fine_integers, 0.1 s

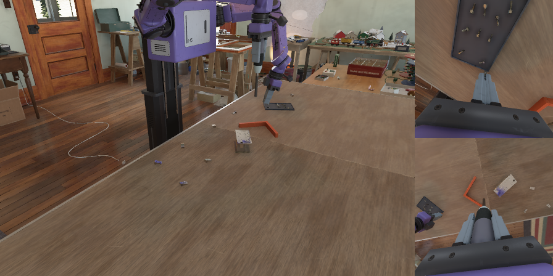R 498 -132 316, 1 0 -100, -3 -100 0, 34. L 424 173 47, -22 -11 -97, 67 -74 -7, 2. Base. Camera 942 -1136 524, -50 74 -45, 83 55 0
49827,-13169,31622,-31398,457,-102,3438,42382,17291,4697,28850,11190,-3901,172,0,0,0

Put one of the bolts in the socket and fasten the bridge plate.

48707,-15973,31206,-31399,-228,-99,2440,42571,15739,4957,27628,13686,-5062,48,-16,0,2
